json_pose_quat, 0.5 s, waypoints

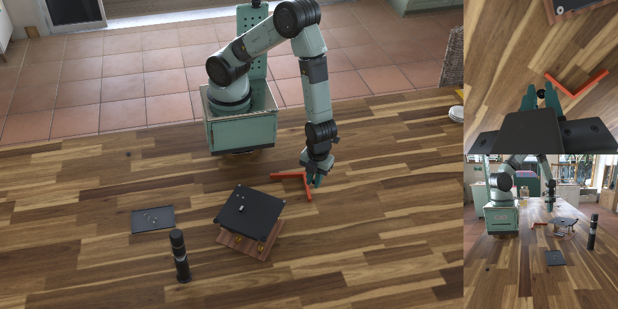R 359 182 132, 0 1 -100, -71 -71 -1, 18. Camera 1272 -223 1213, -71 11 -70, 18 98 -3
{"arm": {"position": [0.359, 0.182, 0.132], "rotation": [0.004, -0.924, 0.383, -0.001], "gripper": 0.018}}

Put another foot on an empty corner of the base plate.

{"arm": {"position": [0.404, 0.077, 0.153], "rotation": [0.004, -0.873, 0.487, -0.001], "gripper": 0.015}}
